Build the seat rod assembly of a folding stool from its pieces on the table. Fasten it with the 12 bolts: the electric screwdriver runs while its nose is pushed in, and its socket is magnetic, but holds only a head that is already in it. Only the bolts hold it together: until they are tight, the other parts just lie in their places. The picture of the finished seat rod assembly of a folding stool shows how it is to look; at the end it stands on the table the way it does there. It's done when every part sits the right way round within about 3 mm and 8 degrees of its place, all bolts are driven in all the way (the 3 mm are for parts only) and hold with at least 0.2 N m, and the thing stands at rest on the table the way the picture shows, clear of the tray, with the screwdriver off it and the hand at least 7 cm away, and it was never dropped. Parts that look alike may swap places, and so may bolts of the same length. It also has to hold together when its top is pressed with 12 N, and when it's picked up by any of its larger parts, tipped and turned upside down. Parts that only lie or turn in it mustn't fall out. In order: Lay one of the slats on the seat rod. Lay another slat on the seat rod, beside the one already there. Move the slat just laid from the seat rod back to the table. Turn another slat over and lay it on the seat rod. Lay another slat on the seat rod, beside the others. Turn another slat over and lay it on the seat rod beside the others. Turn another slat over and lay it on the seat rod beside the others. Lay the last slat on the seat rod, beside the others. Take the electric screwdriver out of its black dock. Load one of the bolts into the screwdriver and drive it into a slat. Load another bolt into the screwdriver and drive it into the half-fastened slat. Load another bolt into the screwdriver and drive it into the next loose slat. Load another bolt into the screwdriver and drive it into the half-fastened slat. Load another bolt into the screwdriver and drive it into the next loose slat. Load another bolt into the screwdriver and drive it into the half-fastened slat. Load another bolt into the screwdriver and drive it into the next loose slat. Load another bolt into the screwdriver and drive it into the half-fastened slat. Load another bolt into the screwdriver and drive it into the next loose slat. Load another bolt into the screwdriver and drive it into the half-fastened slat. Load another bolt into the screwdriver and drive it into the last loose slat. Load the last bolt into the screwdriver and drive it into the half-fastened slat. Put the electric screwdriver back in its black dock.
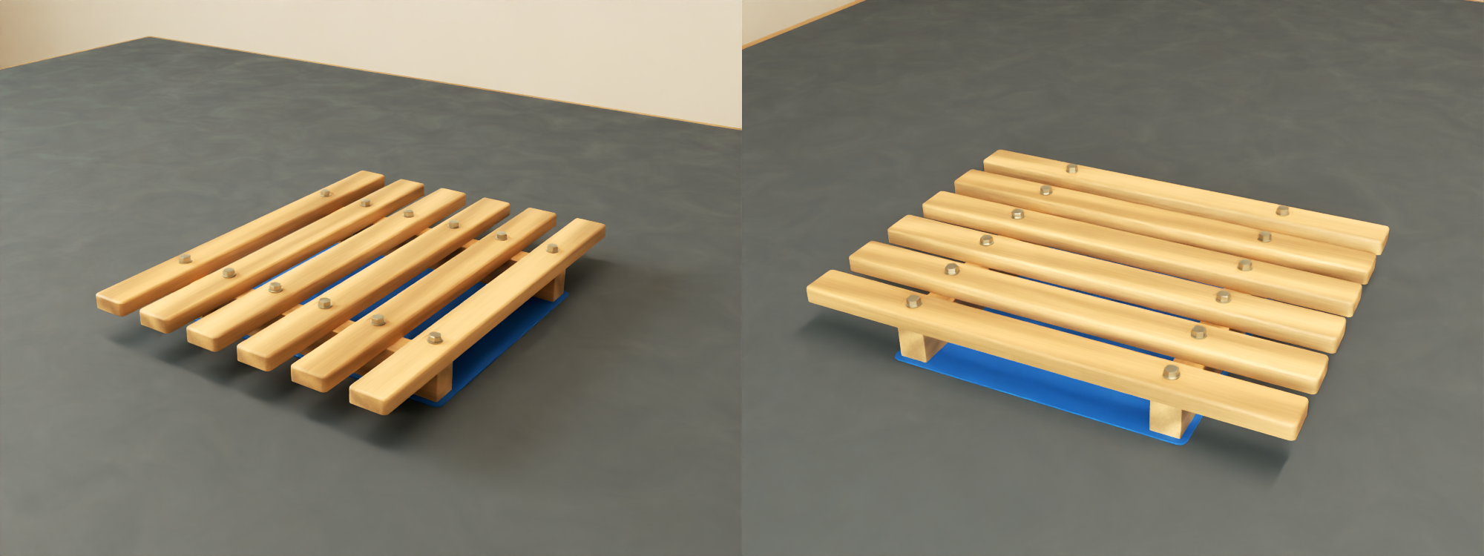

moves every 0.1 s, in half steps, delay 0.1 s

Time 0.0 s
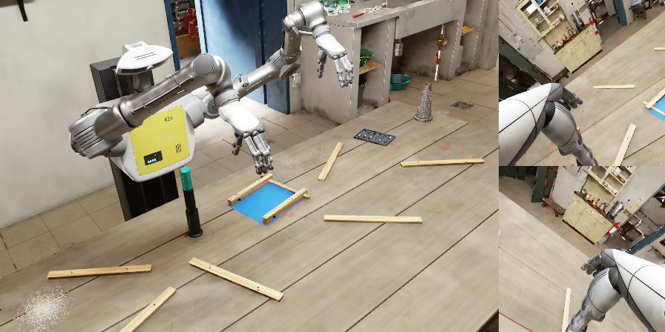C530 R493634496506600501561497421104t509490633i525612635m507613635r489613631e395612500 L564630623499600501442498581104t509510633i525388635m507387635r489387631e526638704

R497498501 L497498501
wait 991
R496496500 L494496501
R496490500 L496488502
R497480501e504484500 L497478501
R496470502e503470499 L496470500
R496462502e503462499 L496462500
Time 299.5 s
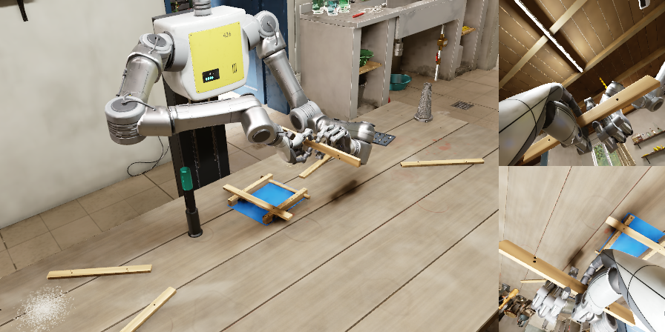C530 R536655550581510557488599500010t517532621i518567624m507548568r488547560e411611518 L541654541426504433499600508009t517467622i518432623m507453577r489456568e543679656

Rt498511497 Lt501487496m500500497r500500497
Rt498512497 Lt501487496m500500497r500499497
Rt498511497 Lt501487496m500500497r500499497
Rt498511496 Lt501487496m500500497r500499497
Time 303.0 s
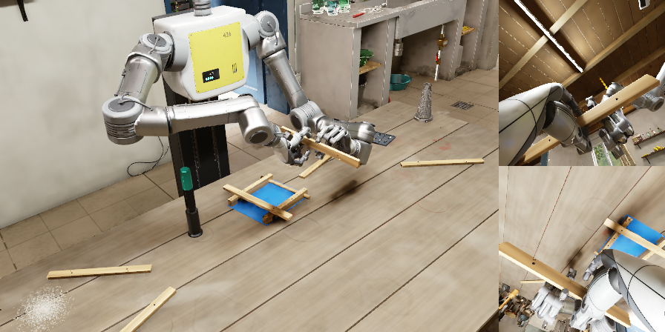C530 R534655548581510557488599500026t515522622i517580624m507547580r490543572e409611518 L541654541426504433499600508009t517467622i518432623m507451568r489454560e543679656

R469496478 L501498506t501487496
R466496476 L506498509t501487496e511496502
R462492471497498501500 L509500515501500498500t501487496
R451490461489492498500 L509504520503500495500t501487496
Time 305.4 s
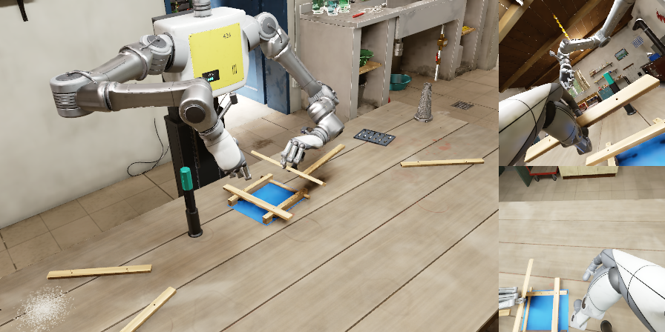C530 R484647510523571566538556426026t515522622i517580624m507547580r490543572e380592522 L518681555451574454549567556009t517467622i518432623m507451567r489454560e564673680

R467488481473474497500 L470522509515500484500t500487496
R465490480473476497500 L470522509515500484500t500487496
R465490480473476497500 L470522509515500484500t500487496
R463490481473476497500 L470522509516500482500t500487496
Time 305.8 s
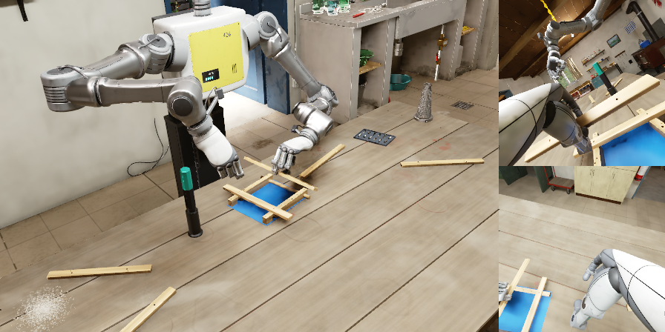C530 R477645504514584553554539425026t515522622i517580624m507547580r490543572e373589525 L512687557461584463556554563009t517467622i518432623m507451567r489454560e563672678

R463490483473474497500 L472522510515498481500t500487496
R464490482472474496500 L471522512514498483500t500487496
R465492480472476496500 L471524512515500484500t500487496
R467490481474476495500 L471524512515500484500t500487496
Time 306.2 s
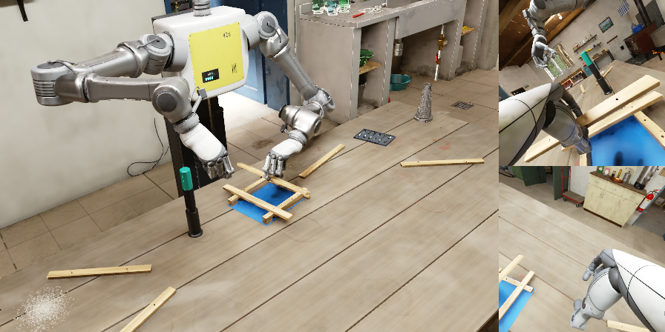C530 R469644499507593537569522431026t515522622i517580624m507547580r490543572e366586528 L506693559473592473562538569009t517467622i518432623m507451567r489454560e559675675

R467490481474476495500 L474526512515500484500t500487496
R464490482473476497500 L476530508511500486500t500487496
R463492483473476497500 L481532507509500489500t500487496
R466492486473476497500 L490530505506500494500t500487496
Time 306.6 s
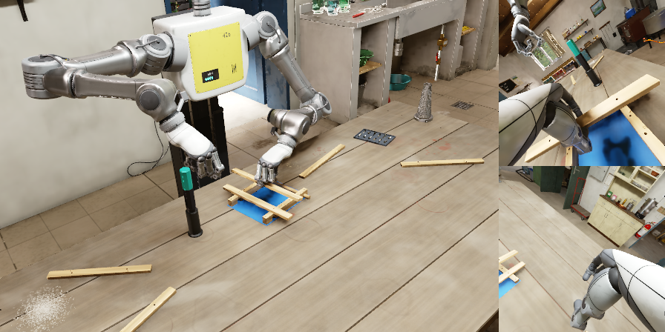C530 R461642493504598519581507442026t515522622i517580624m507547580r490543572e359583533 L501700561483597483565524572009t517467622i518432623m507451567r489454560e555677670

R470494490478480498500 L498528503t500487496
R480494494485486497500 L500522504t500487496
R488494497491492499500 L500514504t500487496
R496496500496496500500 L499506502t500487496
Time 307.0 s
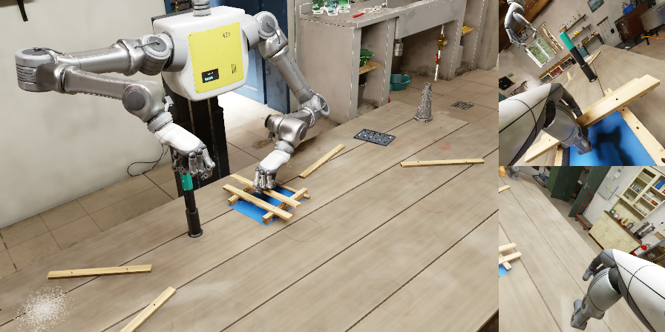C530 R456641490505600505588498452026t515522622i517580624m507547580r490543572e353579538 L500705562485598485566521572009t517467622i518432623m507451567r489454560e553678670

Lt500487496
Lt500487496
L501498503t500487496
Lt500487496
Lt500487496
Lt500487496
Lt500487496
Lt500487496
Lt500487496
Lt500487496
Lt500487496
Lt500487496
Lt500487496
Lt500487496
Lt500487496
Lt500487496
Lt500487496
Lt500487496
Lt500487496
Lt500487496
Lt500487496
Lt500487496
Lt500487496
Lt500487496
Lt500487496
Lt500487496
Lt500487496
Lt500487496
Lt500487496
Lt500487496
Lt500487496
Lt500487496
Lt500487496
Lt500487496
Lt500487496
Lt500487496
Lt500487496
Lt500487496
Lt500487496
Lt500487496
Lt500487496
Lt500487496
Lt500487496
Lt500487496
Lt500487496
Lt500487496
Lt500487496
Lt500487496
Lt500487496
Lt500487496
Lt500487496
Lt500487496
Lt500487496
Lt500487496
Lt500487496
Lt500487496
Lt500487496
Lt500487496
Lt500487496
Lt500487496
Lt500487496
Lt500487496
Lt500487496
Lt500487496
Lt500487496
Lt500487496
Lt500487496
Lt500487496
Lt500487496
Lt500487496
Lt500487496
Lt500487496
Lt500487496
Lt500487496
Lt500487496
Lt500487496
Lt500487496
Lt500487496
Lt500487496
Lt500487496
Lt500487496
Lt500487496
Lt500487496
Lt500487496
Lt500487496
Lt500487496
Lt500487496
Lt500487496
Lt500487496
Lt500487496
Lt500487496
Lt500487496
Lt500487496
L501502503496500502500t500487496
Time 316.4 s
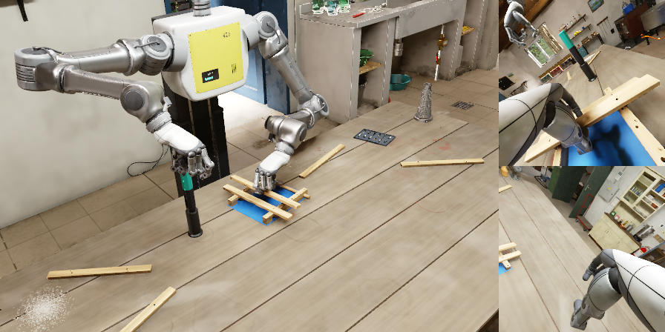C530 R455641490505600504589497454026t515522622i517580624m507547580r490543572e352579539 L500706562485598485565521572009t517467622i518432623m507451567r489454560e552678670

L501506503492500505500t500487496
L501508503491500506500t500487496
L501510503491502506500t500487496
L501510503494502506500t500487496
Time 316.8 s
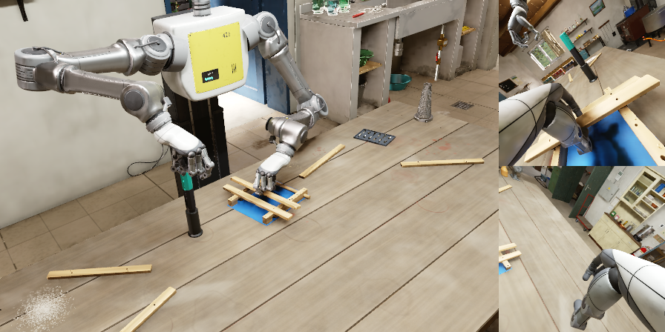C530 R455641490505600504589497454026t515522622i517580624m507547580r490543572e352579539 L499707562482596481565526571009t517467622i518432623m507451567r489454560e552679673

L501508503t500487496
L501506503499500502500t500487496
Lt500487496
L501500503t500487496
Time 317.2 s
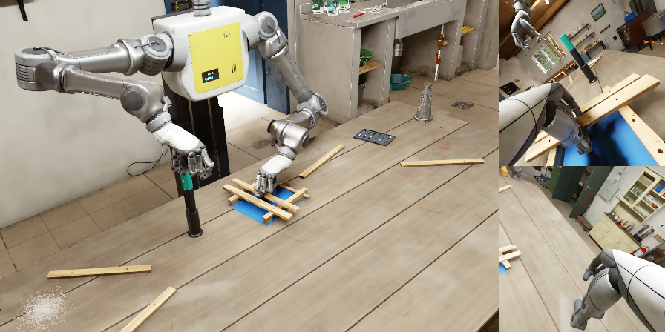C530 R455641490505600504589497454026t515522622i517580624m507547580r490543572e352579539 L499710562479595479565530570009t517467622i518432623m507451567r489454560e552679675

Lt500487496
L499500502t500487496
Lt500487496
L501498503t500487496
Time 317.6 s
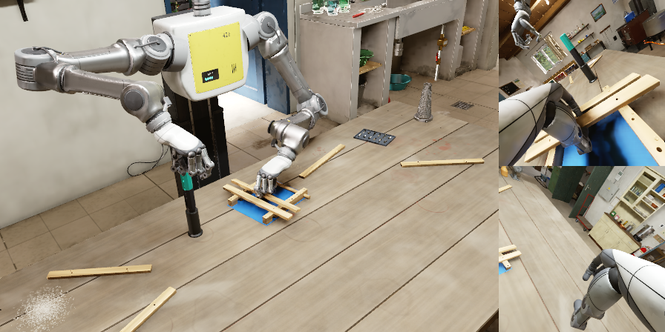C530 R455641490505600504589497454026t515522622i517580624m507547580r490543572e352579539 L499710562479595479565530570009t517467622i518432623m507451567r489454560e552679675

L501498503t500487496
Lt500487496
Lt500487496
Lt500487496
Lt500487496
Lt500487496
Lt500487496
Lt500487496
Lt500487496
Lt500487496
Lt500487496
Lt499487496
Lt499487496
Lt499487496
Lt499487496
Lt499487496
Lt499487496
Lt499487496
Lt499487496
Lt499487496
Lt499487496
Lt499487496
Lt499487496
Lt499487496
Lt499487496
Lt499487496
Lt499487496
Lt499487496
Lt499487496
Lt499487496
Lt499487496
Lt499487496
Lt499487496
Lt499487496
Lt499487496
Lt499487496
Lt499487496
Lt499487496
Lt499487496
Lt499487496
Lt499487496
Lt499487496
Lt499487496
Lt499487496
Lt499487496
Lt499487496
Lt499487496
Lt499487496
Lt499487496
Lt499487496
Lt499487496
Lt499487496
Lt499487496
Lt499487496
Lt499487496
Lt499487496
Lt499487496
Lt499487496
Lt499487496
Lt499487496
Lt499487496
Lt499487496
Lt499487496
Lt499487496
Lt499487496
Lt499487496
Lt499487496
Lt499487496
Lt499487496
Lt499487496
Lt499487496
Lt499487496
Lt499487496
Lt499487496
Lt499487496
Lt499487496
Lt499487496
Lt499487496
L501496503t499487496
L501494503t499487496
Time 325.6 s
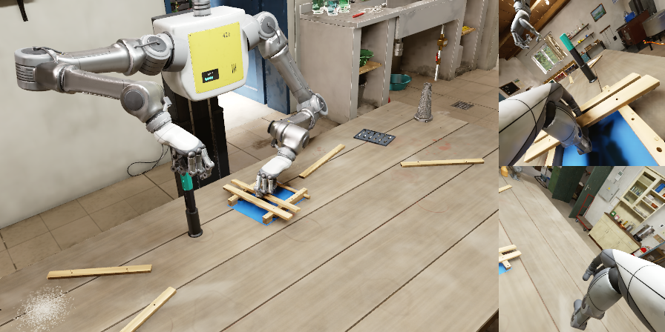C530 R455641490505600504589497454026t515522622i517580624m507547580r490543572e352579539 L499710562479595479565530570009t517467622i518432623m507451567r489454560e552679675

L501494503t499487496
Lt499487496
L503498502t499487496
Lt499487496
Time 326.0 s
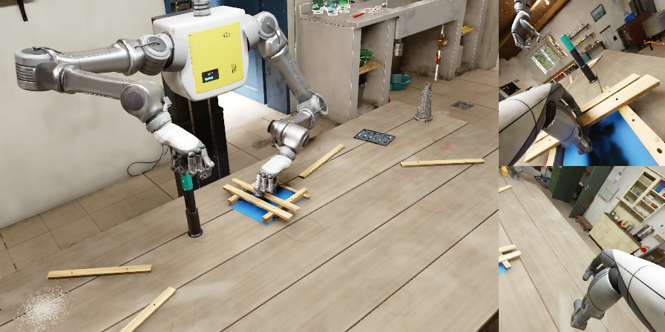C530 R455641490505600504589497454026t515522622i517580624m507547580r490543572e352579539 L499709562479595479565530570009t517467622i518432623m507451567r489454560e552679675

L501498503t499487496
Lt499487496
L501500503t499487496
Lt499487496
L501500503t499487496
Lt499487496
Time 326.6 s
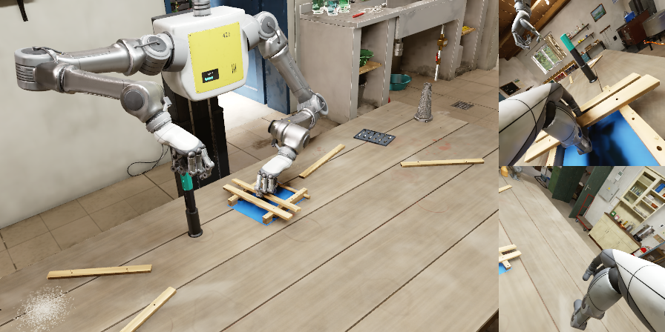C530 R455641490505600504589497454026t515522622i517580624m507547580r490543572e352579539 L500710562479595479565530570009t517467622i518432623m507451567r489454560e552679675

Lt499487496
L499498502t499487496
Lt499487496
Lt499487496
Lt499487496
Lt499487496
Lt499487496
Lt499487496
Lt499487496
Lt499487496
Lt499487496
Lt499487496
Lt499487496
Lt499487496
Lt499487496
Lt499487496
Lt499487496
Lt499487496
Lt499487496
Lt499487496
Lt499487496
Lt499487496
Lt499487496
Lt499487496
Lt499487496
Lt499487496
Lt499487496
Lt499487496
Lt499487496
Lt499487496
Lt499487496
Lt499487496
Lt499487496
Lt499487496
Lt499487496
Lt499487496
Lt499487496
Lt499487496
Lt499487496
Lt499487496
Lt499487496
Lt499487496
Lt499487496
Lt499487496
Lt499487496
Lt499487496
Lt499487496
Lt499487496
Lt499487496
Lt499487496
Lt499487496
Lt499487496
Lt499487496
Lt499487496
Lt499487496
Lt499487496
Lt499487496
Lt499487496
Lt499487496
Lt499487496
Lt499487496
Lt499487496
Lt499487496
Lt499487496
Lt499487496
Lt499487496
Lt499487496
Lt499487496
Lt499487496
Lt499487496
Lt499487496
Lt499487496
Lt499487496
Lt498487496
Lt498487496
Lt498487496
Lt499492498i502508497
Lt500499500i500502500
Lt500501500i500499500
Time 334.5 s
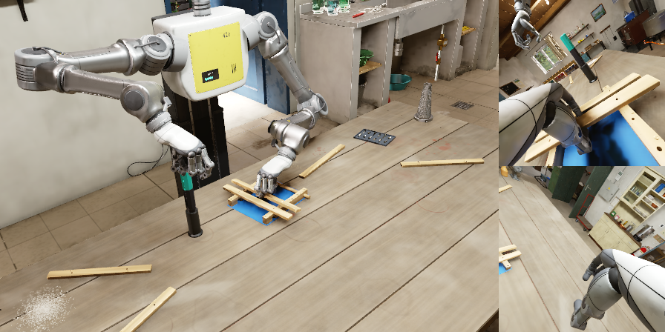C530 R455641490505600504589497454026t515522622i517580624m507547580r490543572e352579539 L500710562479595479565530570010t517467622i518432624m507451567r489454560e552679675

hold
Lt500500499i500499499
Lt500501500
Lt500502500i500498500
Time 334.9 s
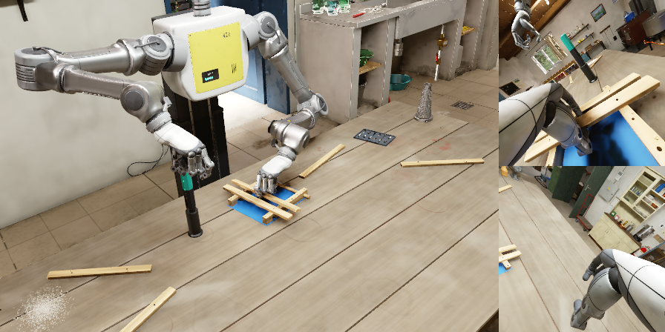C530 R455641490505600504589497454026t515522622i517580624m507547580r490543572e352579539 L500710562479595479565530570012t516469622i518430624m507451567r489454560e552679675

Lt500502500
hold
Li500499500m500501502r500501502
Lm500501506r500501506
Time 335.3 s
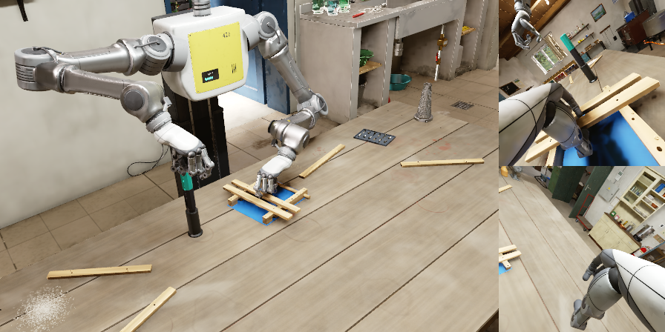C530 R455641490505600504589497454026t515522622i517580624m507547580r490543572e352579539 L500710562479595479565530570015t516471622i518428624m507451567r489454560e552679675

L501496503m500502508r500501507
L499494502m500501508r500501506
L499494502m499500506r500501505
L500494504m499499504r500501504
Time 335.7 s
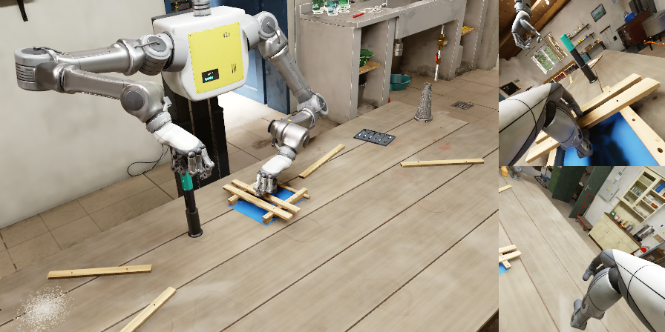C530 R455641490505600504589497454026t515522622i517580624m507547580r490543572e352579539 L500709562479595479565530570015t516471622i518428624m507454576r489455567e552679675

Lr500501503
L501498503m500500502
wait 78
L501496503
L500490500
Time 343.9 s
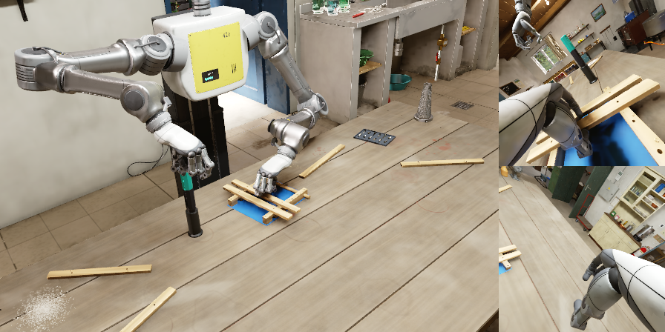C530 R455641490505600504589497454026t515522622i517580624m507547580r490543572e352579539 L500709562479595479565530570015t516471622i518427624m507453580r489457571e552679675

L500486500502500497500
L497484501509500489500e494498472
L496484500517498485500t500498500i500503500
R498498503 L495488497518498483500t500496500i500505500
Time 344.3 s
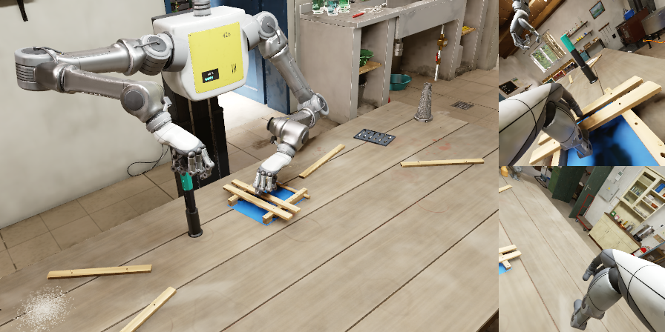C530 R455641490505600504589497454026t515522622i517580624m507547580r490543572e352579539 L500707562482597482566525571015t516471622i518427624m507453580r489457571e552679672

L497494498519500481500i500505500
L497498501519500481500t501496501i501505500
L497500501517500485500t501496501i501505500
L497500501511500490500t501496500i501505500
